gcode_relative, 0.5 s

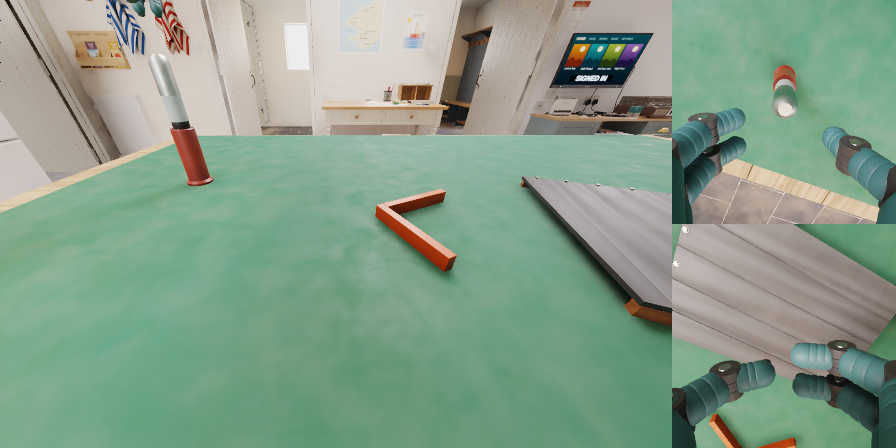R 403 -405 162, 0 0 -100, -99 -11 0, 10, tips 0 -14 130, 12 13 131, -12 13 131. L 623 271 275, 0 0 -100, -94 -34 0, 56, tips 0 37 146, 12 -36 147, -12 -36 147. Base. Camera 186 -1 176, 84 -1 -54, -1 -100 0

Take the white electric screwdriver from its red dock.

T1 G91 G1 X0.0 Y0.0 Z0.0 A0.0 B0.0 C0.0 S10.2
T2 G91 G1 X-3.5 Y0.0 Z-30.2 A0.0 B0.0 C0.0 S55.7
